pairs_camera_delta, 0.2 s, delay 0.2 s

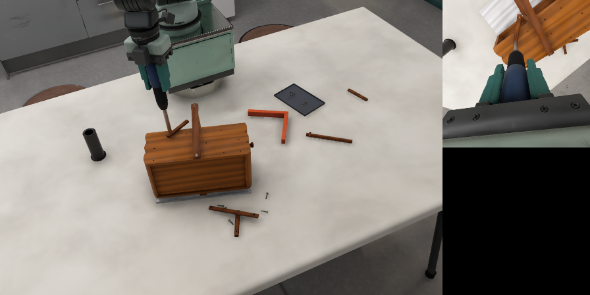R -155 -154 1025, 11 75 65, 93 15 -33, 34. Camera 920, -8 -71 -70

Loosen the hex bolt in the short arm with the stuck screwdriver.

position x=+1 y=+1 z=+1 rotation rx=-0.1 ry=+0.3 rz=-0.4 grip=-34
